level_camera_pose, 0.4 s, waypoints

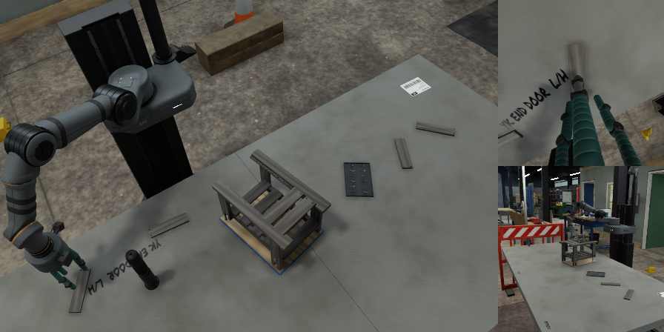R -660 1183 490, 0 100 0, -75 0 -66, 58. Base. Camera 1242, -7 80 60, 100 8 0
R335796373500600500425500434058 B500500500

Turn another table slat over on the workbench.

R336799379500600500465500406058
